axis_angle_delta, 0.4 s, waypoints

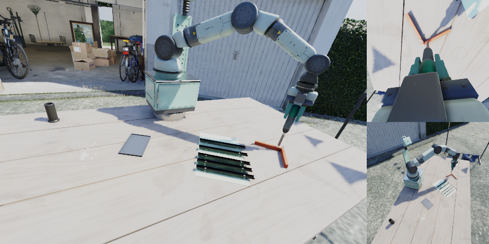R 496 365 182, 1 -2 -100, -90 -44 0, 34. Camera 861 -373 451, -77 43 -47, 43 90 11

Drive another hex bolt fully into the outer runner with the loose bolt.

position: 0.0 0.0 0.3; rotation: 0.93 -0.30 -0.23 0.1; gripper: 0.0
